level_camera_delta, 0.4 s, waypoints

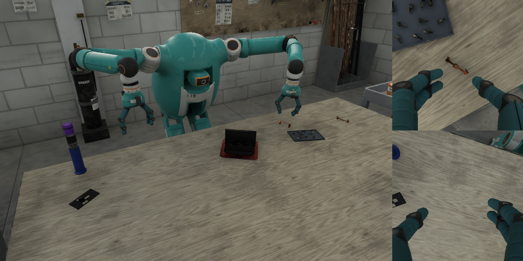R -248 480 951, 0 100 0, 74 0 67, 99, tips 0 -59 145, 12 58 147, -12 58 147. L 449 584 1272, -5 100 1, -97 -5 24, 48, tips 0 33 146, 12 -32 146, -12 -32 147. Base. Camera 664, -1 47 88, 100 3 0

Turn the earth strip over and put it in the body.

R500500500500500500501t500500500i500500500m500500500 L500507500507556490501t500501500i500499501m500499500
